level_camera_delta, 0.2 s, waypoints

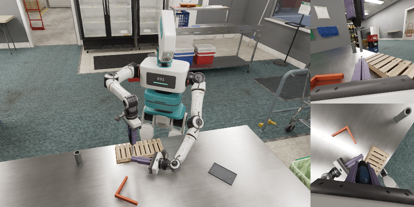R -107 816 859, 0 100 -1, -55 0 83, 30. L -105 968 853, -95 12 28, 28 0 96, 2. Base. Camera 1035, 2 55 83, 100 -3 0

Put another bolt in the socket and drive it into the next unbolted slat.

R500499500500500500470 L500500500500500500498 B500500500
